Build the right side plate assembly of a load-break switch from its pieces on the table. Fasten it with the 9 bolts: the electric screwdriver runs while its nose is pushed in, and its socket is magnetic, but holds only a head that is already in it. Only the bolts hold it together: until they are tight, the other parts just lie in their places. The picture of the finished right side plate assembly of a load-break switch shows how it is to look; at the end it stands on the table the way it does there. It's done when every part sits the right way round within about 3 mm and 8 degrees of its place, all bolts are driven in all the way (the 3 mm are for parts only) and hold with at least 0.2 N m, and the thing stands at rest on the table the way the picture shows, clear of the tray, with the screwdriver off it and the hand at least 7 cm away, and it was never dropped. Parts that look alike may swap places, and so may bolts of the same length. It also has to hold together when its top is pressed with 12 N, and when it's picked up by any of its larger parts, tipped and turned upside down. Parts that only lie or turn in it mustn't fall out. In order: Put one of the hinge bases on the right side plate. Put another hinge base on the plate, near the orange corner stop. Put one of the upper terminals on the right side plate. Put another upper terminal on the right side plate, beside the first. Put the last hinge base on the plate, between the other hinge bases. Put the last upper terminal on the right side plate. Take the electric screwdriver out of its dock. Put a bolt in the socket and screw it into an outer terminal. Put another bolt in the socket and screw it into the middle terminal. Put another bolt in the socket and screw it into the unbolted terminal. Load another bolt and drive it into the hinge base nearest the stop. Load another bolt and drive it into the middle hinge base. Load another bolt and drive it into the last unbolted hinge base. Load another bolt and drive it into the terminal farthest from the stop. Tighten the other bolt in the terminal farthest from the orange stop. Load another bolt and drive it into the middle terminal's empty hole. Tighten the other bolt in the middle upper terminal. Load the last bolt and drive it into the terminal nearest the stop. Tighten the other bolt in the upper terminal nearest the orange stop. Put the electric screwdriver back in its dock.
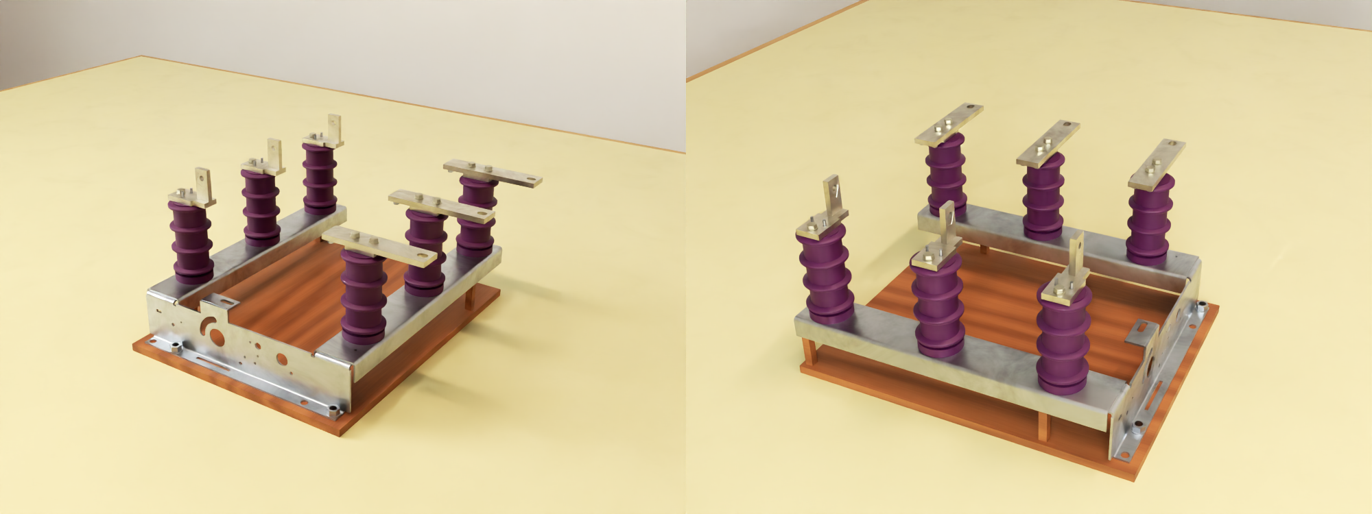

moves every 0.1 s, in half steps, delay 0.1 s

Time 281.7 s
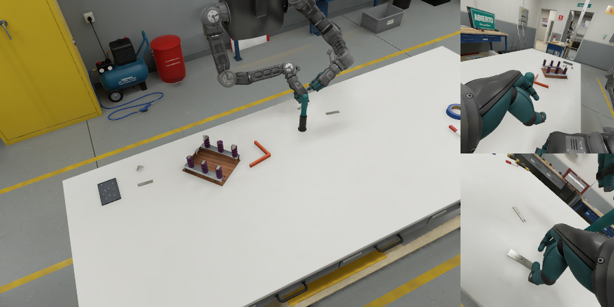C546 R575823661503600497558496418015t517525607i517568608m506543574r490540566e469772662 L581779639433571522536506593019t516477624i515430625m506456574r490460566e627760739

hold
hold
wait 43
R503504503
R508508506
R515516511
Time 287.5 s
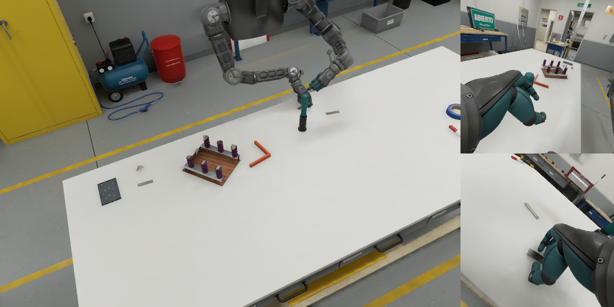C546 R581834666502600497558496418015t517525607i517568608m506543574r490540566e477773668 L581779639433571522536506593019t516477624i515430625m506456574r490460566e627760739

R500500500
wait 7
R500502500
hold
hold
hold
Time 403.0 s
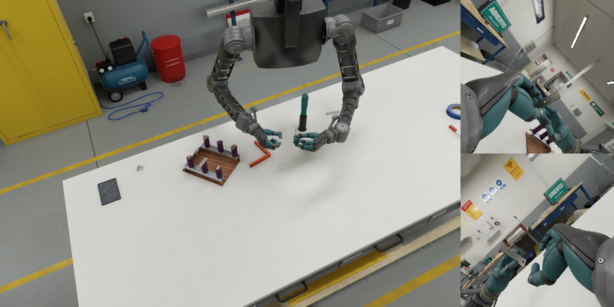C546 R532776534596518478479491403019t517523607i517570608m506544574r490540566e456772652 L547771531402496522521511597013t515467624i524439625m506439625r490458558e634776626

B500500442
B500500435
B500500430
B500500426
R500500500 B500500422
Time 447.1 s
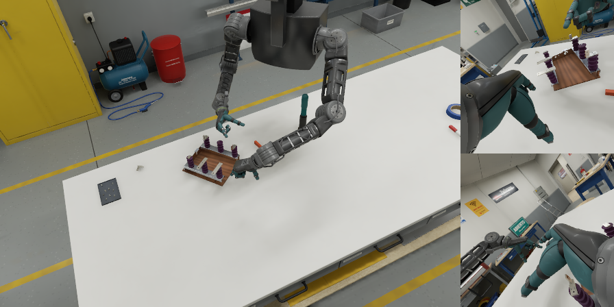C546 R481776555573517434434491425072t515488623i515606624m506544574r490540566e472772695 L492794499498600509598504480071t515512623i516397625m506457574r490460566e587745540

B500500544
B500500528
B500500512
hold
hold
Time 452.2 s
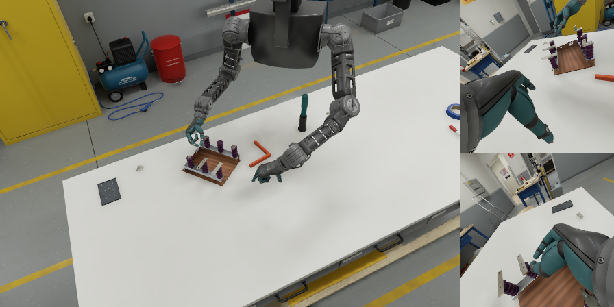C546 R431794553532553421405516473000t516535621i517552621m506544571r490540563e474774682 L512794493497600509600504494071t515512623i516396624m506457574r490460566e601745547

R407524508521532501500m500500502
R407524508523530503500m500500501
R411524506523530503500
R409524506521532501500e480508437
R409524506521532501500
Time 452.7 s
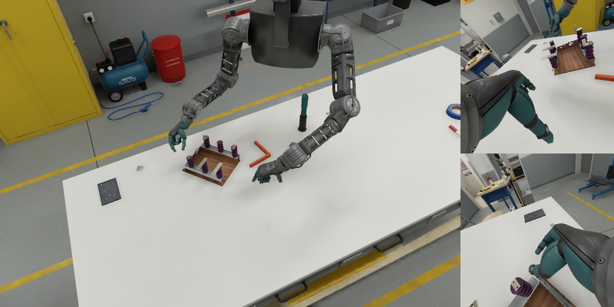C546 R405801556509569428402517505016t515525624i515569625m506544574r490540566e470777669 L513794492497600509600504494071t515512623i516396624m506457574r490460566e601745547

R407524506521530503500
R408526504521530503500
R408526504521532503500e458490430
R407524506521532501500
R407524506521530501500
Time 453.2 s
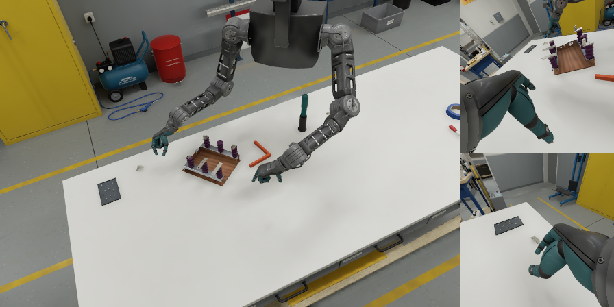C546 R379809558489581443407512536016t515525624i515569625m506544574r490540566e461777651 L513794492497600509600504494071t515512623i516396624m506457574r490460566e601745547

R413526505521530503500
R420528503519528503500
R435528502517522502500
R451524502513516501500
R472518503506510501500
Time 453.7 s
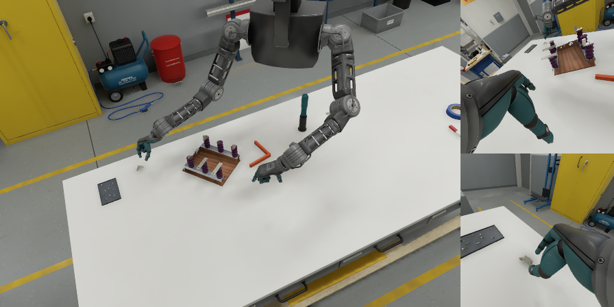C546 R356817560476590463420503559016t515525624i515569625m506544574r490540566e449769632 L513794492497600509600504494071t515512623i516396624m506457574r490460566e601745547

R488512501
hold
R500502500
hold
hold
hold
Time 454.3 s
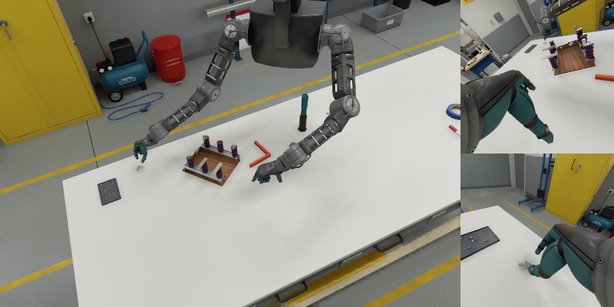C546 R352819561474591467422501563016t515525624i515569625m506544574r490540566e446766628 L513794493497600509600504494071t515512623i516396624m506457574r490460566e601745547

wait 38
R500504498
R497508495
R496516491502500500500
R494522491
R496528491
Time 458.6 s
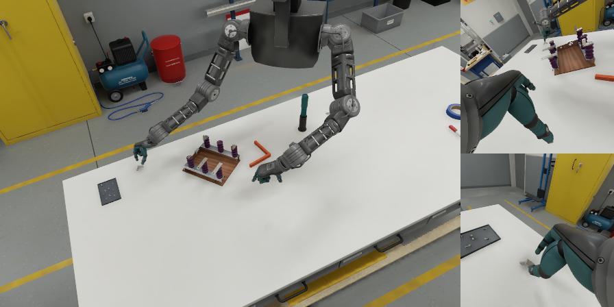C546 R352822559474591467422500563016t515525624i515569625m506544574r490540566e446765626 L513794493497600509600504494071t515512623i516396624m506457574r490460566e601745547

R496530493
R497528495
R498520499
R500512500
R500508500
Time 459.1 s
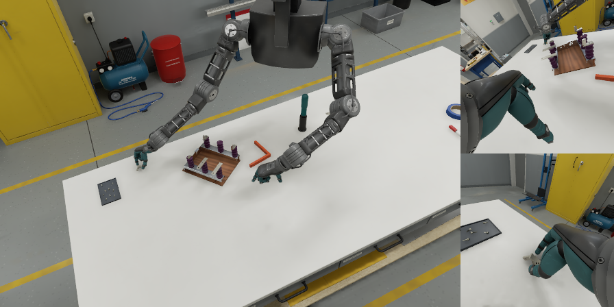C546 R351829558474591468422500563016t515525624i515569625m506544574r490540566e444762622 L513794492497600509600504494071t515512623i516396624m506457574r490460566e601745547

hold
hold
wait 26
Rt500505500i500496500
hold
Ri500496500
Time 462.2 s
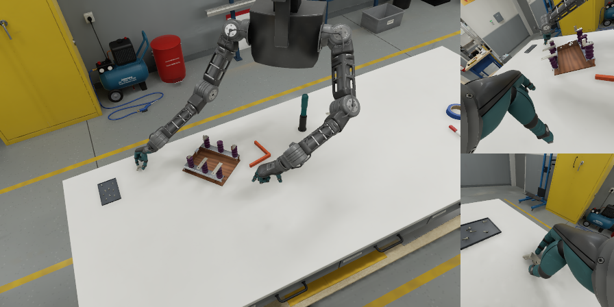C546 R351829558474591468422500563015t515526624i515568625m506544574r490540566e444762621 L513794493497600509600504494071t515512623i516396624m506457574r490460566e601745547

Rt500504500i500495500
hold
Rt499503500i500495500
Rt499504500i500495500
Rt500501500i500499500
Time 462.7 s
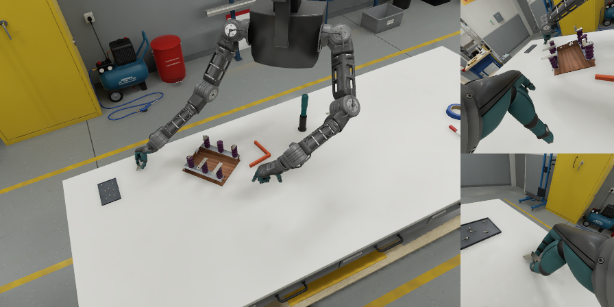C546 R351829558474591468422500563006t515531624i515562626m506544574r490540566e444762621 L513794492497600509600504494071t515512623i516396624m506457574r490460566e601745547

Rt501505498i501495498m500500499r500500499
Rt501510497i501491497m500500497r500500497
Rt501510497
Ri501493498m500500497r500500497
Rt500504499m500500497r500500497
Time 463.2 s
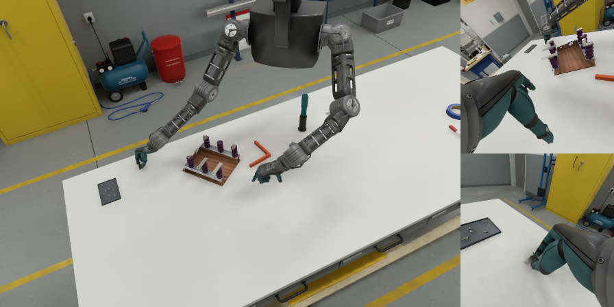C546 R351829558474591468422500563000t516538623i516555624m507544572r490540564e444762621 L513794493497600509600504494071t515512623i516396624m506457574r490460566e601745547

Rm500500497
Rt500504499i500496499m500500497r500500497
Ri501496499m500500497
Rm500500497r500501497
Rt501504499m500500497
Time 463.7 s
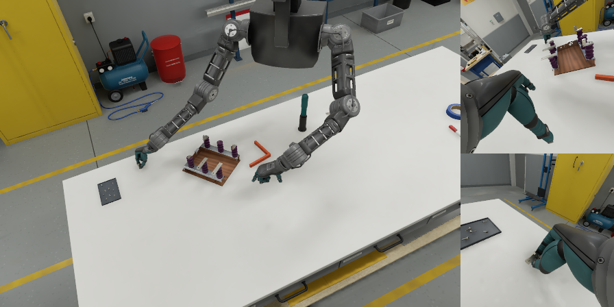C546 R351829558474591468422500563000t515540622i517553624m507544567r490540559e444762621 L513794493497600509600504494071t515512623i516396624m506457574r490460566e601745547

Ri500496499m500500497r500501498
Rr500501498
Rt500504499m500501498
Rt500505499i501495498r500501499
hold
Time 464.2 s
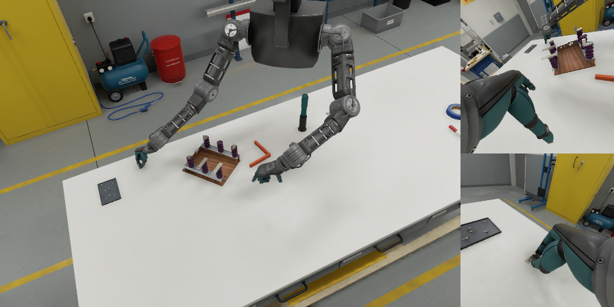C546 R351829558474591468422500563000t516540623i517552624m507544563r490542556e444762621 L513794493497600509600504494071t515512623i516396624m506457574r490460566e601745547

Rr500501500
R500498500
R500496500
R500494500i501495498
R500492500
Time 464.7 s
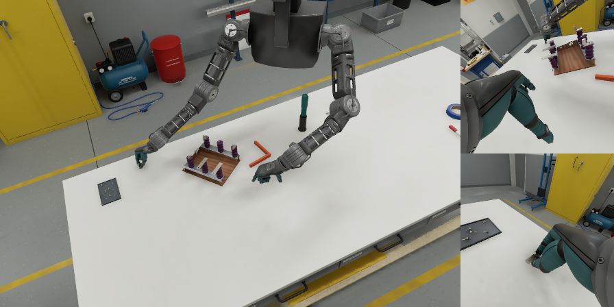C546 R351829558474591468422500563000t515540623i517552624m507545563r490543556e444762622 L513794493497600509600504494071t515512623i516396624m506457574r490460566e601745547

R500488500
R500484502
R500480500
R500478500
R502476500
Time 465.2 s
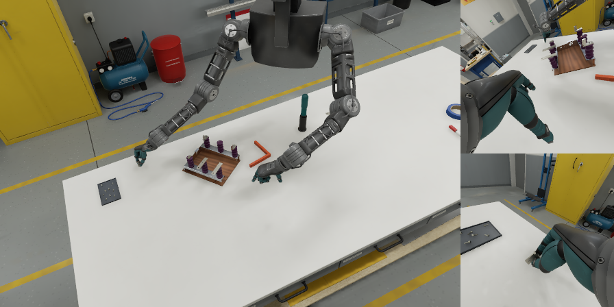C546 R351825558474591468422500563000t515540623i517552624m507545563r490543556e445763623 L513794493497600509600504494071t515512623i516396624m506457574r490460566e601745547

R502476500
R500484500
hold
R500498500
hold
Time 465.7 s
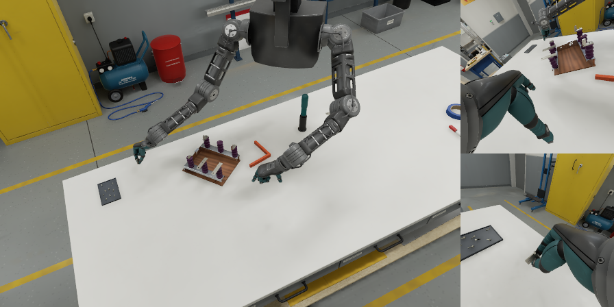C546 R351821558474591467422500563000t515540623i517552624m507545563r490543556e445764624 L513794492497600509600504494071t515512623i516396624m506457574r490460566e601745547

R500500500
hold
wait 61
R500498500t500502499i500498499
R500494502t500499500i500501500
R503492505t500497500i500502500
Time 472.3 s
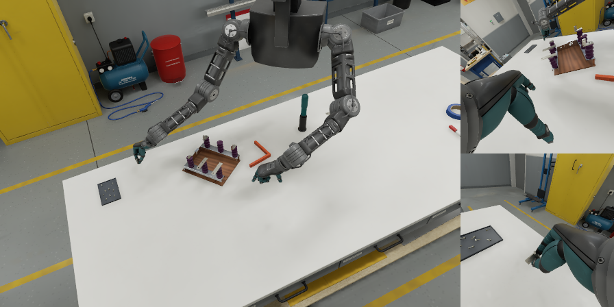C546 R351820558474591468422500563000t515540623i517553624m507545563r490543556e445764624 L513794492497600509600504494071t515512623i516396624m506457574r490460566e601745547

R506490509t500496500i500504500
R506492509t500488501i499511501m500499503r500499503
R506494507t500486501i498512501m500500504r500499505e499506515
R503500505i499510501m500499508r500499505
R501506504t500496501i499505501r500499505
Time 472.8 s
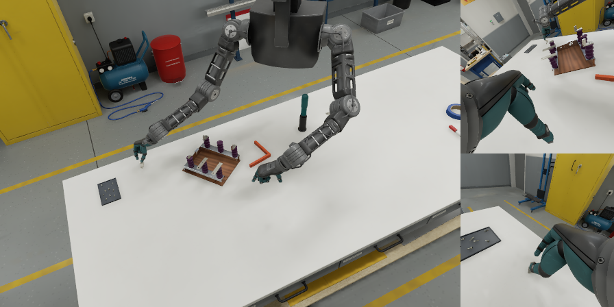C546 R352818560474591468422500563013t515527624i516564625m507545566r490542560e446766627 L513794492497600509600504494071t515512623i516396624m506457574r490460566e601745547

Ri500503500m499501504r500499505
R501502498i499501500m499500502r500499504
Rm500500502
Rm500499503
Rm500500502
hold
